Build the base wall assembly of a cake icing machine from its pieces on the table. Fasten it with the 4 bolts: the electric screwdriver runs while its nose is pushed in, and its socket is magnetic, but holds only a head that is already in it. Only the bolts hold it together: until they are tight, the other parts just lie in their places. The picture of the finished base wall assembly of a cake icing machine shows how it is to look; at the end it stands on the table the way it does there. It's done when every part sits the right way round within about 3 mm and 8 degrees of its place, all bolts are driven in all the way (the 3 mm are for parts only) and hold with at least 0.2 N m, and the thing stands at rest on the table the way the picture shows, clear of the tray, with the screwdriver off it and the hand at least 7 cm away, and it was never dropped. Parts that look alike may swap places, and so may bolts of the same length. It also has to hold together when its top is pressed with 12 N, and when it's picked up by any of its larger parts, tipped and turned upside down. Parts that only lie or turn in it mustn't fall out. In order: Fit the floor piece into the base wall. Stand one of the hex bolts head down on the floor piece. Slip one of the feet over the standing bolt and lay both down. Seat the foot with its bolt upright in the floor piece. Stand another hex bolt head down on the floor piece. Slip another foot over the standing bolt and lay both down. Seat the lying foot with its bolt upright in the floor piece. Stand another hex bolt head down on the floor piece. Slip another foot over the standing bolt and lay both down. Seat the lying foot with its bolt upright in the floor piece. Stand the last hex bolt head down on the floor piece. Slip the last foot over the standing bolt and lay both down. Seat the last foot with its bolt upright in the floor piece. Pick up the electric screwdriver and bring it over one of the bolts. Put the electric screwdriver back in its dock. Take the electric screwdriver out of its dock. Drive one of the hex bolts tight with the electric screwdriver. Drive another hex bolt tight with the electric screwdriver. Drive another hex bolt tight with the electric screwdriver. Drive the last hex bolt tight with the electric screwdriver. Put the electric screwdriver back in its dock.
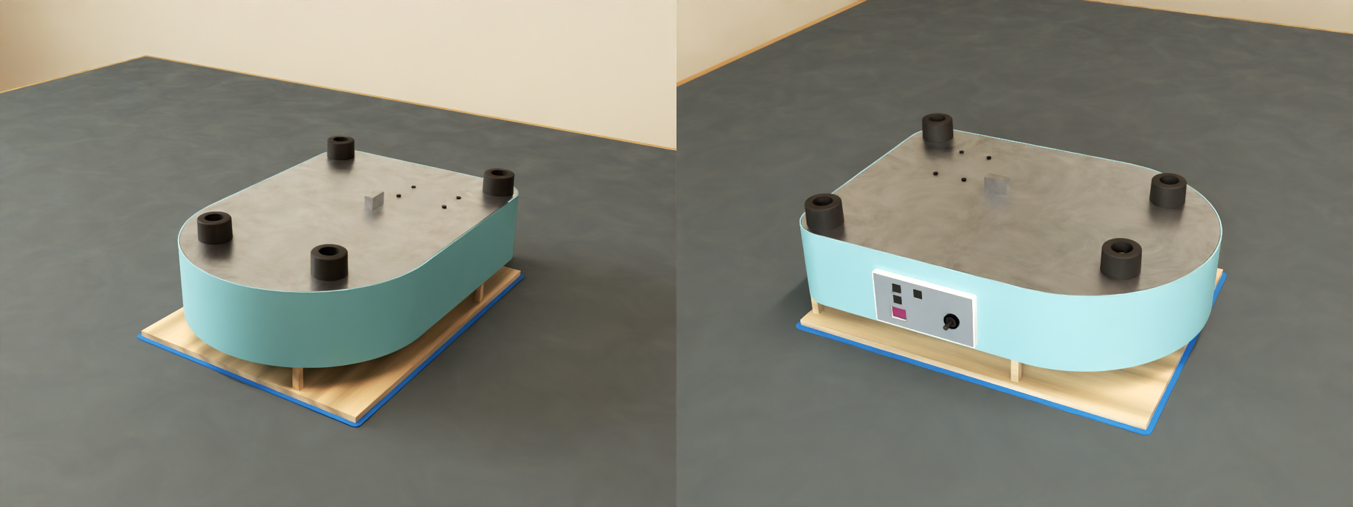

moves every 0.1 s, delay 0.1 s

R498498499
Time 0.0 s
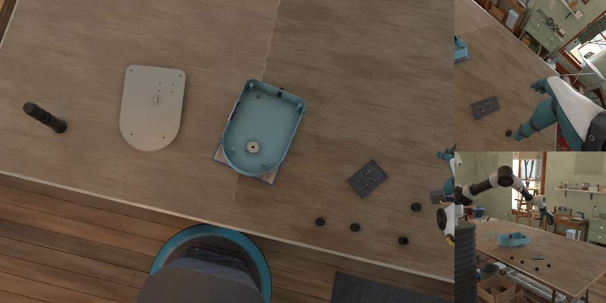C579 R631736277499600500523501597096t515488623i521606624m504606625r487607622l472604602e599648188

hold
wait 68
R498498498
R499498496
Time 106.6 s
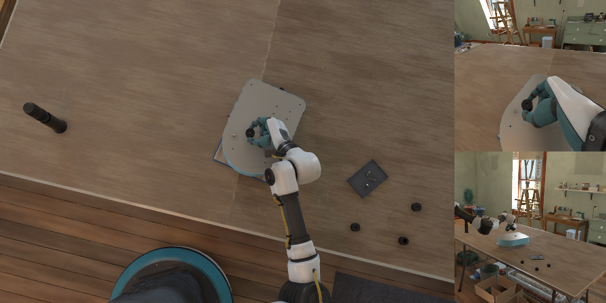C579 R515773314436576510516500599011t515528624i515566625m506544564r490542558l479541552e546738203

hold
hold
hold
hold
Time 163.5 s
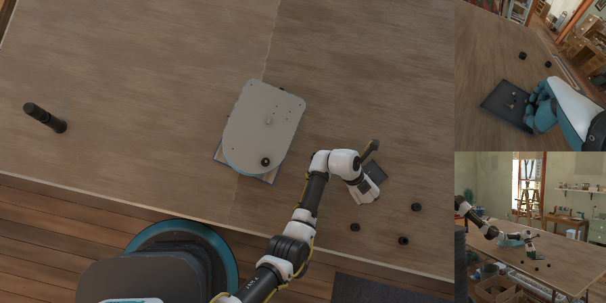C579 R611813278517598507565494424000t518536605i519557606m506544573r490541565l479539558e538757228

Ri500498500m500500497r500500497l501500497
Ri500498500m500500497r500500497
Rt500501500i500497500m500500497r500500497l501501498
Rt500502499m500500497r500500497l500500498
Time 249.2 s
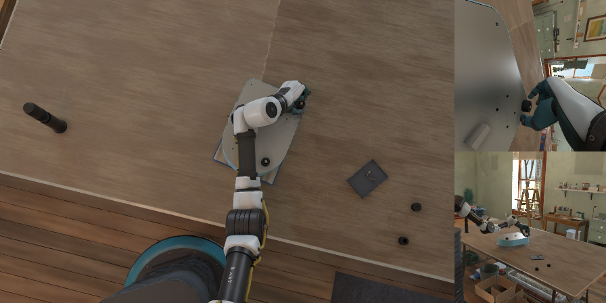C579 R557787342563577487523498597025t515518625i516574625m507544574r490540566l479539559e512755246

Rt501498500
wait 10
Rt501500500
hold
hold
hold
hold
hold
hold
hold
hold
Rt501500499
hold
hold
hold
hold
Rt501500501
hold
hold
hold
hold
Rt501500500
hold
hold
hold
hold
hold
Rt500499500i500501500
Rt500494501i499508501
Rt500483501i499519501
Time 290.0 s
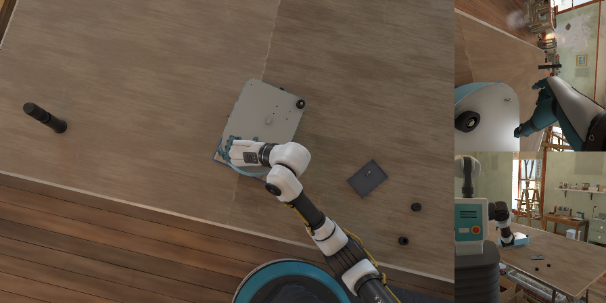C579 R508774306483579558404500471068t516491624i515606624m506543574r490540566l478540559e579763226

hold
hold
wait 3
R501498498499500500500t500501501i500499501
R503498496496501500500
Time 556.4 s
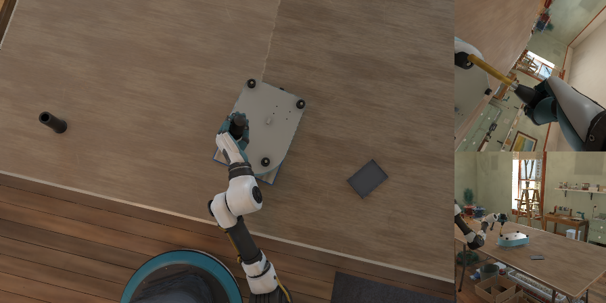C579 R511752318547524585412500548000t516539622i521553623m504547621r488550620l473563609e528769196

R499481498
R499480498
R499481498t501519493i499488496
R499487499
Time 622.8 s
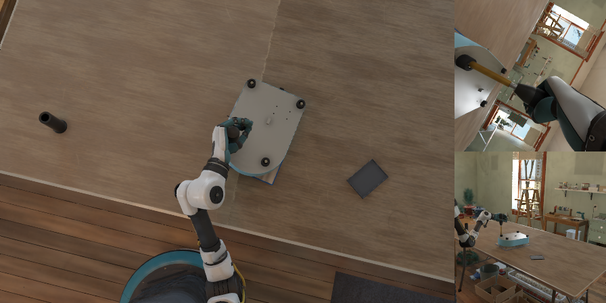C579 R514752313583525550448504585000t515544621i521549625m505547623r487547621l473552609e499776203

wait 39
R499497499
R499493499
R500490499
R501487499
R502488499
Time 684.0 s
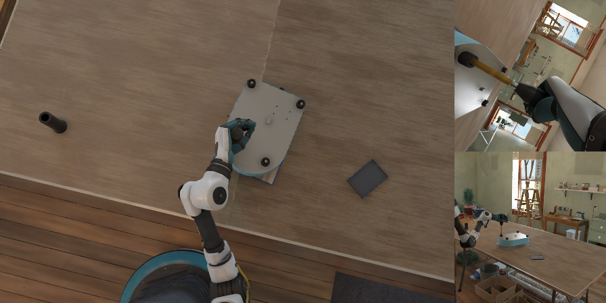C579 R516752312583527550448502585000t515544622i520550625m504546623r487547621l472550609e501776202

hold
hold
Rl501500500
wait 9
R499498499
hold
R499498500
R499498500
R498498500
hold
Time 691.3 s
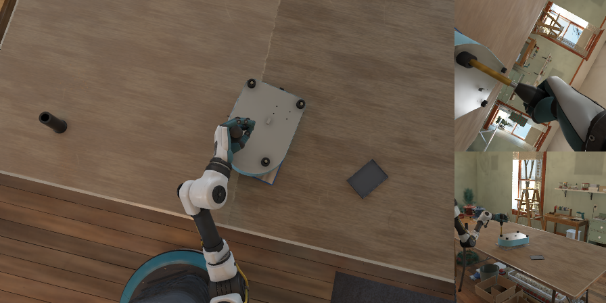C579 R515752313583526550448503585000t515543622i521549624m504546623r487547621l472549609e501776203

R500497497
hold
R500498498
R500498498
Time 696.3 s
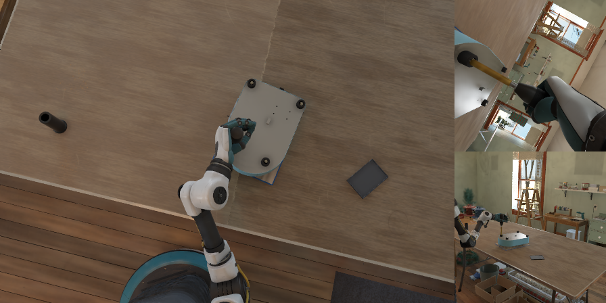C579 R516752312583527550448503585000t515543622i521549624m504546623r487547621l472549609e501776202

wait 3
R499496499
R499494499
R496493500
R491494501499500499500
R487496502
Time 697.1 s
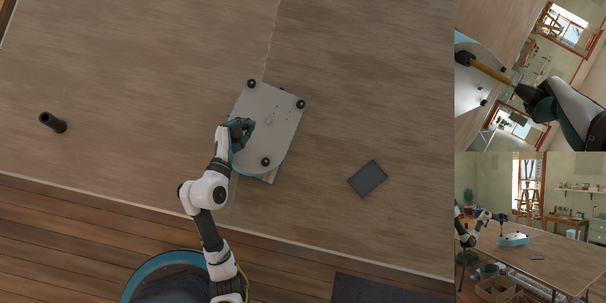C579 R516751313583526550448503585000t515543622i521549624m504546623r487547621l472549609e501776203

R485496503499500499500
R486497503499500499500
R490501502
R494505500
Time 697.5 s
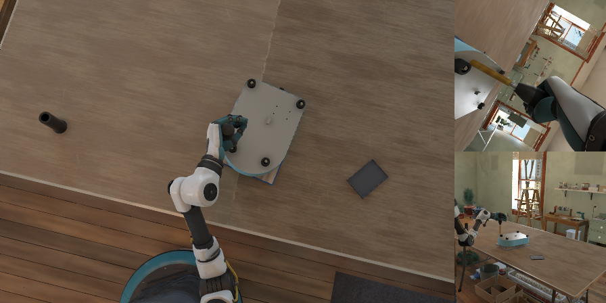C579 R510751314583525549448505585000t515543622i521549624m504546623r487547621l472549609e494775205

R498507498
R499506498
R499504498l501498499
R499502499
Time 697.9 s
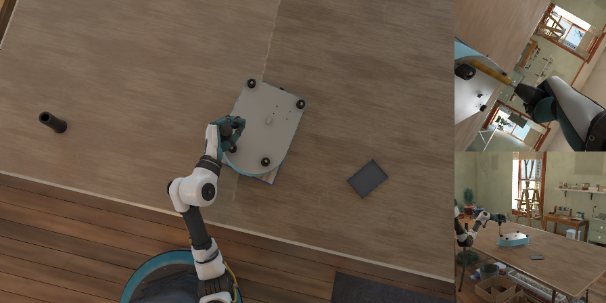C579 R509754314583525549448505585000t515543622i521549624m504546623r487547621l472549609e492776204

R499501499
Rt510518492l501500500
hold
R499497498
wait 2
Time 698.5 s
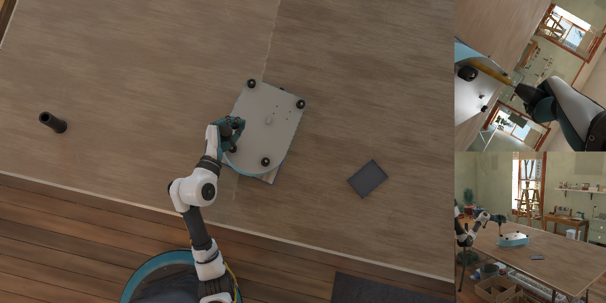C579 R509755314583525549448505585000t515544621i521549624m504546623r487547621l473548609e493776203

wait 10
Rl500499500
hold
hold
hold
hold
hold
hold
hold
hold
Rl502499499
hold
hold
hold
Rl500501500
hold
hold
hold
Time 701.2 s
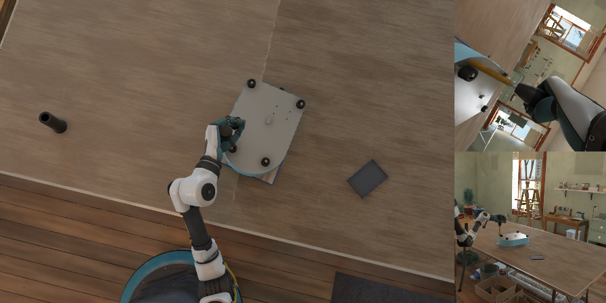C579 R509755314583525549448505585000t515544621i521549624m504546623r487547621l473549608e492776203

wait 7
Rl499500500
hold
hold
Rl501499500
hold
hold
hold
hold
R500497498
hold
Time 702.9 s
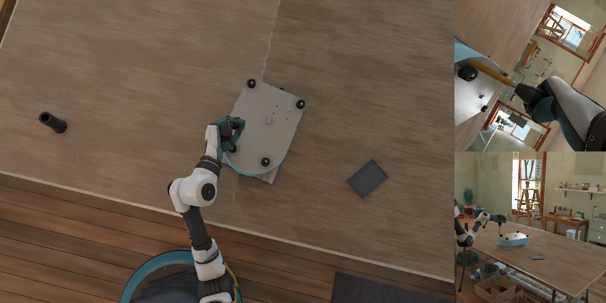C579 R509755314583525549448505585000t515544621i521549624m504546623r487547621l473549609e492776203

R501497499
R501497499
R501497498
hold
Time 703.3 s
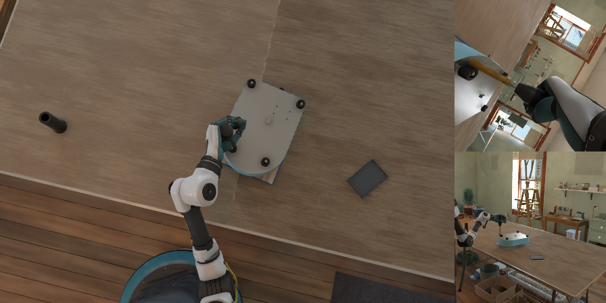C579 R510755314583525549448505585000t515544621i521549624m504546623r487547621l473549609e493776203

hold
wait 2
R499498499500500500500
hold
hold
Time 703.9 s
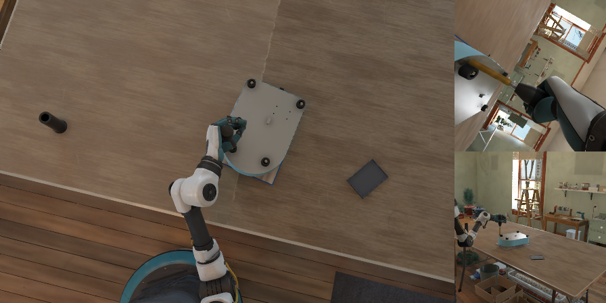C579 R510755314583525549448505585000t515544621i521549624m504546623r487547621l473549609e493776203

hold
Rt511518492
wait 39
R500497499
hold
R501497499
hold
hold
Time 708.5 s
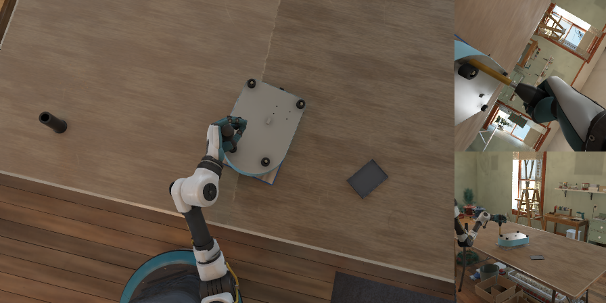C579 R510755314583525549448505585000t515544621i521549624m504546623r487547621l473549609e494776203

hold
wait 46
R500496499
R500495499
R500494499
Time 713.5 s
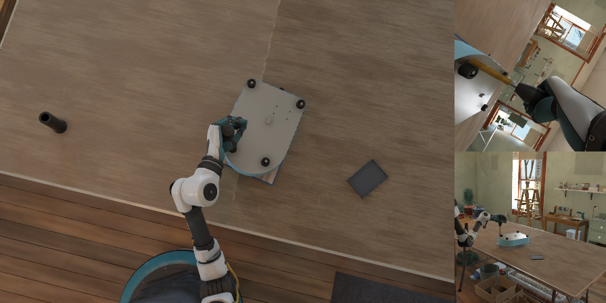C579 R510755314583525549448505585000t515544621i521549624m504546623r487547621l473549609e494776203

R500495499
R500495498
R500495498
R500495498
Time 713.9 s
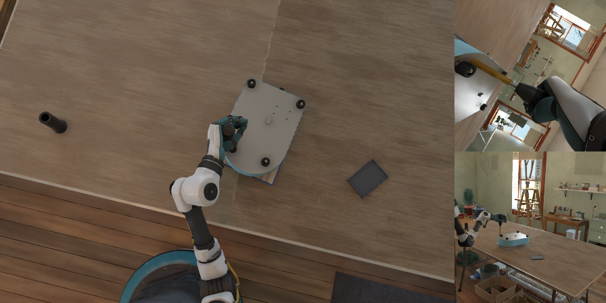C579 R511754314583525549448505585000t515544621i521549624m504546623r487547621l473549609e494776204

R500495499
hold
hold
hold
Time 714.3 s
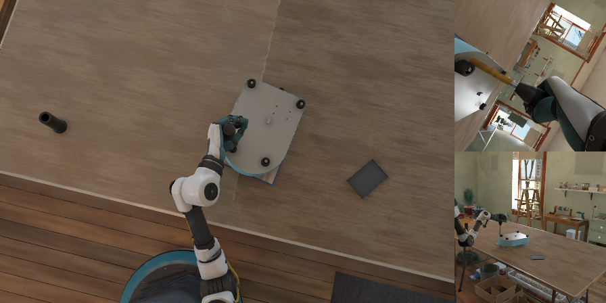C579 R511753314583525549448505585000t515544621i521549624m504546623r487547621l473549609e494776204

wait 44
R500497498
hold
hold
hold
hold
hold
hold
hold
hold
hold
hold
hold
hold
hold
hold
hold
hold
hold
hold
hold
hold
hold
hold
hold
hold
hold
hold
hold
hold
hold
hold
hold
hold
hold
hold
Rt510518492
hold
hold
hold
hold
hold
hold
hold
hold
hold
hold
hold
hold
hold
hold
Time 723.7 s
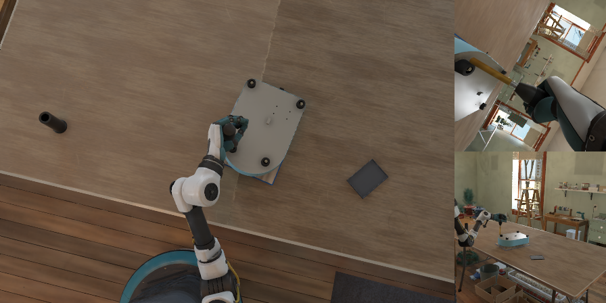C579 R511753314583525549448505585000t515544621i521549624m504546623r487547621l473549609e495776204

hold
hold
hold
hold
hold
hold
hold
hold
R500498498
hold
hold
R500497499
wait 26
R500498498
hold
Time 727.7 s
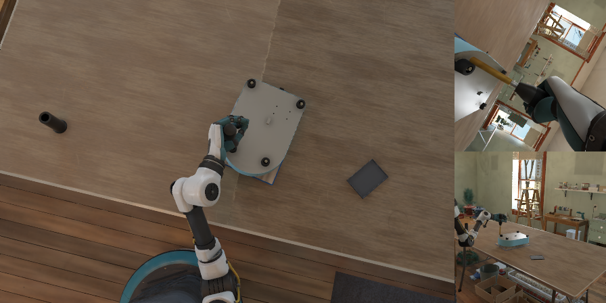C579 R511753314583525549448505585000t515544621i521549624m504546623r487547621l473549609e495776204

hold
hold
hold
hold
hold
hold
hold
hold
hold
hold
hold
Rl501500500
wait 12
Rl499500500
hold
hold
R500497498l501499500
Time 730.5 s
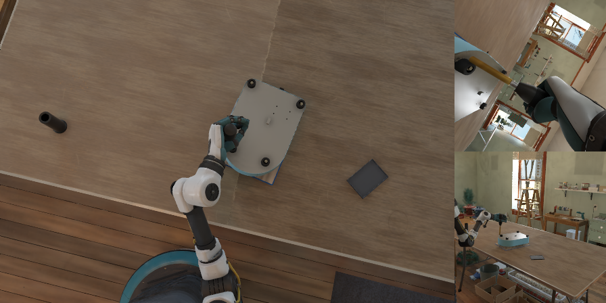C579 R511753314583525549448505585000t515544621i521549624m504546623r487547621l472550609e495776204

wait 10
Rl501499499
hold
hold
hold
Rl500501500
hold
hold
hold
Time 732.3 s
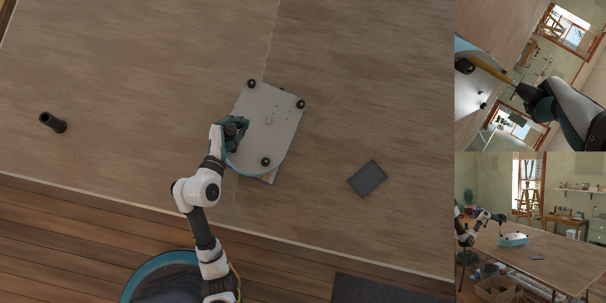C579 R512753314583525549448505585000t515544621i521549624m504546623r487547621l473550608e495776204

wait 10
R500498498
hold
R501497498
R500497499
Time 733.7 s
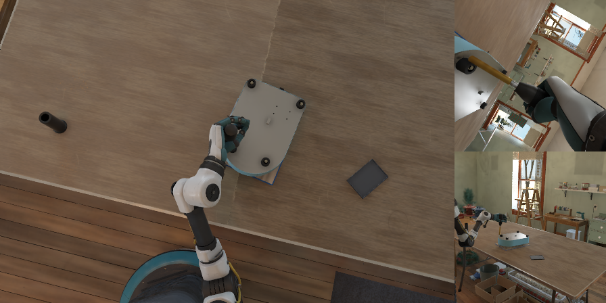C579 R512753314583525549448505585000t515544621i521549624m504546623r487547621l473550608e496776204

hold
hold
hold
hold
hold
hold
hold
hold
hold
hold
hold
Rt511518492
hold
hold
hold
hold
hold
hold
hold
hold
hold
hold
hold
hold
hold
Rl500501500
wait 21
R498497499
R496497500
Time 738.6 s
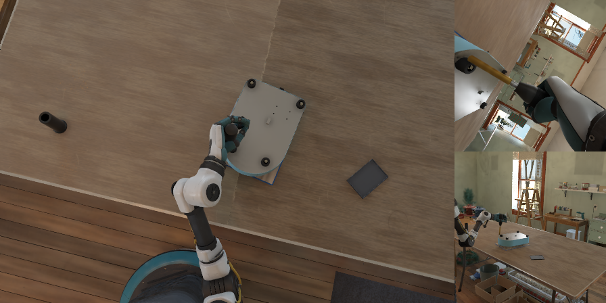C579 R512753314583525549448505585000t515544621i521549624m504546623r487547621l472551608e496776204

R494498500
R494499501
R496500501
R497500501
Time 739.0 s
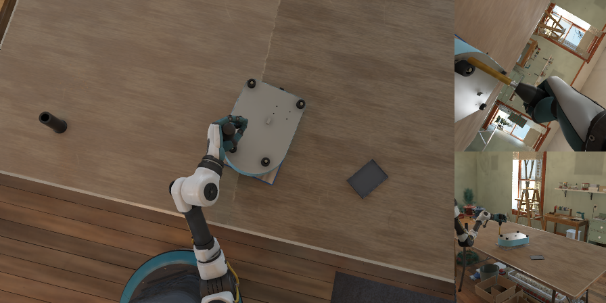C579 R510753315583525549448505585000t515544621i521549624m504546623r487547621l472551608e494776204

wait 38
Rl501501500
hold
hold
hold
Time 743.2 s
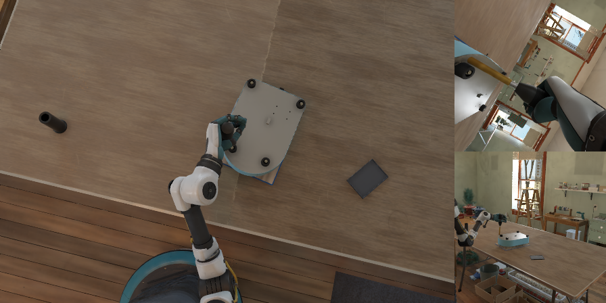C579 R510754315583525549448505585000t515544621i521549624m504546623r487547621l473552608e493776204

Rl499501500
hold
Ri497477487
hold
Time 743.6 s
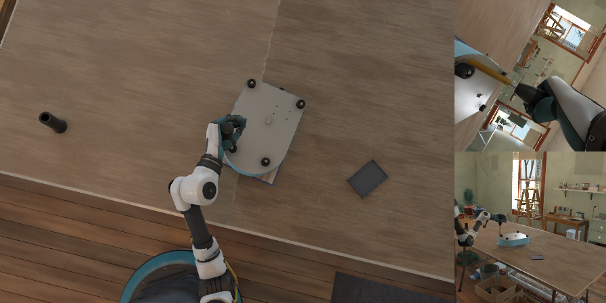C579 R510754315583525549448505585000t515544621i521549624m504546623r487547621l472553608e493776204

Rl501500500
hold
hold
hold
hold
Rl499500500
hold
hold
hold
Rl501500500
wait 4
R499498498500500500500
R498499497502500499500
R497501497502500498500l499500500
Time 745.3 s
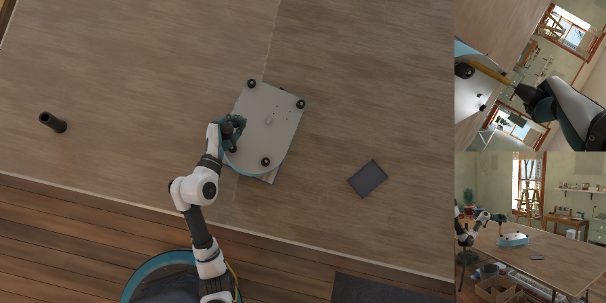C579 R510754315583525549448505585000t515544621i521549625m504546623r487547621l473553608e493776204

R498501497502500498500
R499500497
R501499498l501500500
R502499498
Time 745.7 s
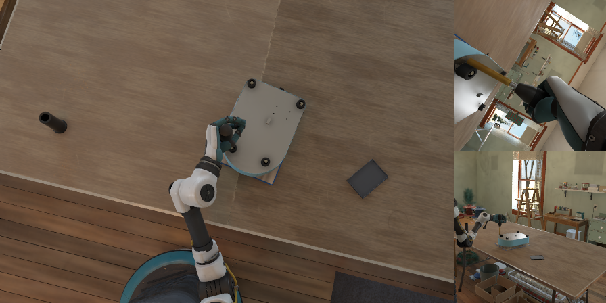C579 R509755314584521550448504586000t515544621i521549625m504546623r487547621l472553608e493777202

R502499498
R501499498500500500500
R500499498
hold
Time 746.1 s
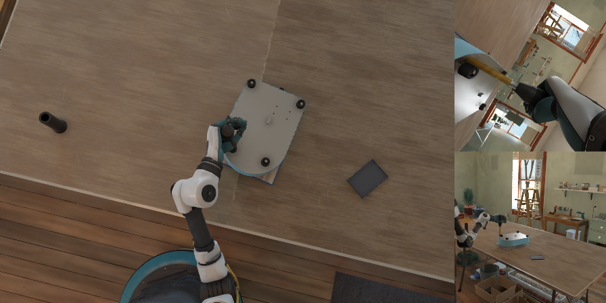C579 R510755314584521550448504586000t515544621i521549625m504546623r487547621l473553608e494777201

R499499499
R499499499
R499500499
hold
hold
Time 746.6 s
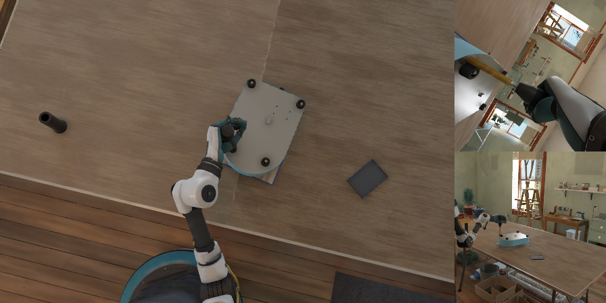C579 R510756314584521550448504586000t515544621i521549625m504546623r487547621l473553608e494777201

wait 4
R500499499
R502499498501500501500
R503500498501500502500
R504500497501500503500
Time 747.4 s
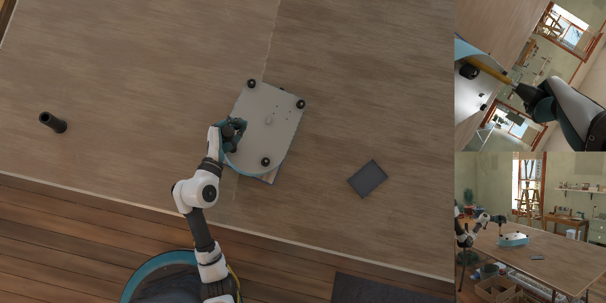C579 R510756314584522550448504586000t515544621i521549625m504546623r487547621l473553608e495777201

R504500497501500503500
R504500498501500503500
R503500499501500502500
hold
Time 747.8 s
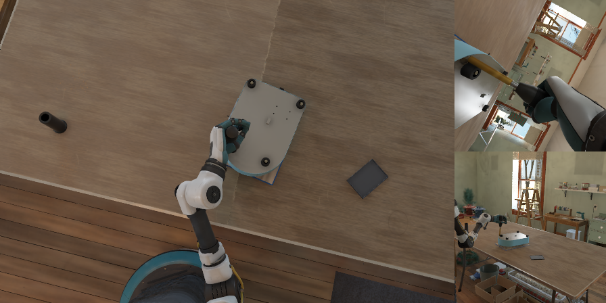C579 R512756314583526550448500586000t515544621i521549625m504546623r487547621l473553608e497777201

hold
R499499499500500500500
hold
hold
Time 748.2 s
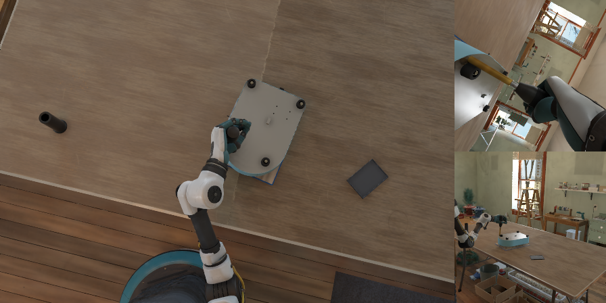C579 R513757314582527550448499586000t515544621i521549625m504546623r487547621l473553608e498777201

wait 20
Rl501500500
hold
hold
hold
hold
hold
hold
hold
hold
hold
hold
hold
Rl499500500
hold
hold
Rl501500500
hold
hold
hold
hold
hold
hold
hold
R501499498501500501500
R502499498501500502500
R503500498501500502500
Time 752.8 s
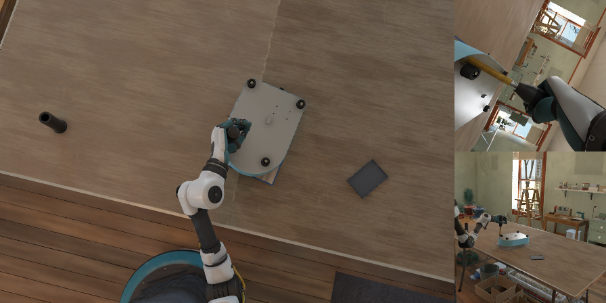C579 R513757313582527550448498586000t515544621i521549625m504546623r487547621l474554609e498777201

R503500498501500502500
hold
R500500499
hold
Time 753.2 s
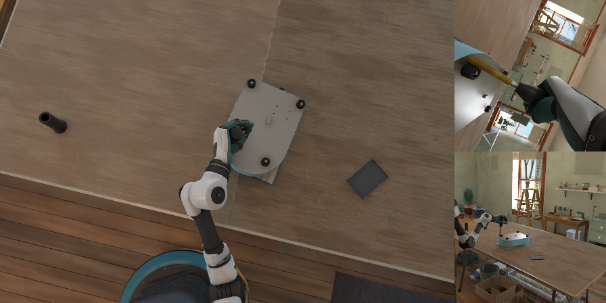C579 R514757313581529550448496586000t515544621i521549625m504546623r487547621l474554609e501777200

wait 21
Rl499500500
hold
hold
Rl501499500
Rt510518493l501500500
hold
Rl499500500
Rt511518492i497476487l499500500
Rt511519492
hold
Rt510518492
Rl501499500
hold
hold
hold
hold
hold
hold
hold
hold
hold
hold
hold
hold
hold
R500499499500500500500
R501499499500500501500
R501499499
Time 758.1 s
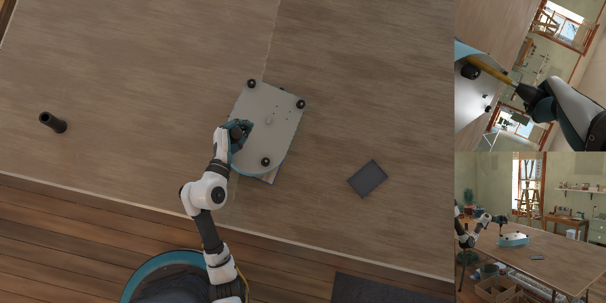C579 R514757313581529550448496586000t515544622i521550625m504546623r487547621l473553609e501777200

hold
R500499498501500500500
hold
Rl499500500
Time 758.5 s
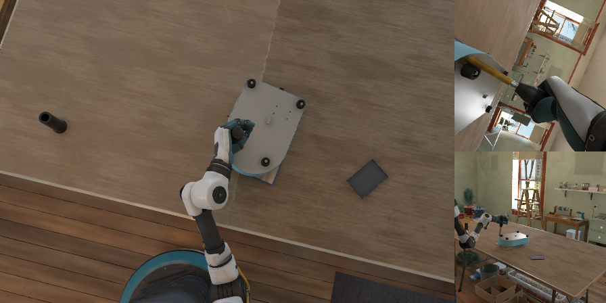C579 R515757313581531550449495586000t515544622i521550625m504546623r487547621l473553609e502777200

hold
hold
Rl501500500
Rl501499500
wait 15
Rt509517493
hold
hold
hold
hold
hold
hold
hold
R497499499500500498500
R495498500499500496500
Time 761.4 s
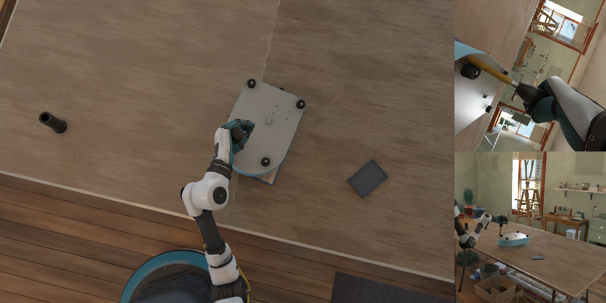C579 R515757313581530550449495586000t515544622i521550625m504546623r487547621l473552609e502777200

R493498500499500495500
R492498500499500494500
R492498500499499494500l501500500
R492498500499499494500
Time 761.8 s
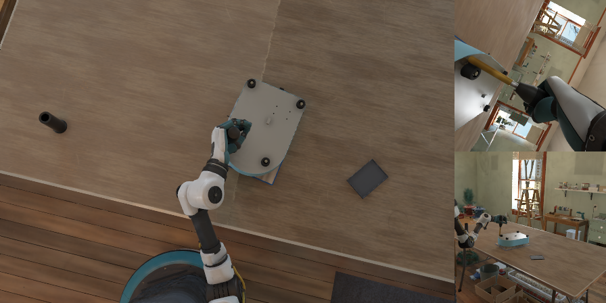C579 R513757313583526550448499586000t515544622i521550625m504546623r487547621l473552609e499777201

R493497500499500494500
R494496500
R495495500499500497500
R496493500
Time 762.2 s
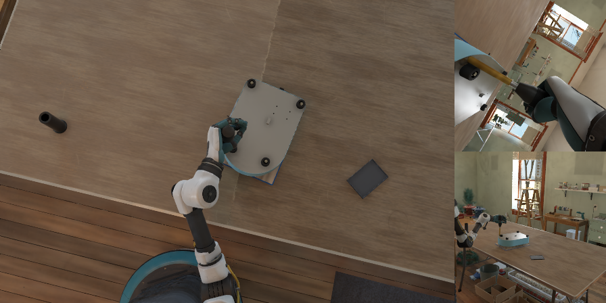C579 R510756314584522550448503586000t515544622i521550625m504546623r487547621l473552609e495777201

R496488499
R497484499501500500500l499500500
R498482498
R500483498
